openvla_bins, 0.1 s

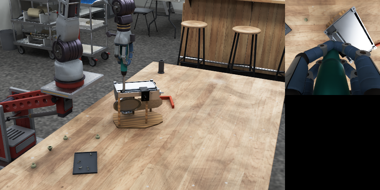R -84 -151 1573, -1 91 41, 41 -38 83, 0, tips 21 -3 144, 18 7 145, -18 3 145, -18 -8 145. Base. Camera 825, 2 -92 -40

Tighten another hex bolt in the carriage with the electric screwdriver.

128 130 129 128 128 128 0 128 128 128 128 128 128 128 128 128 128 128 128 128 128 128
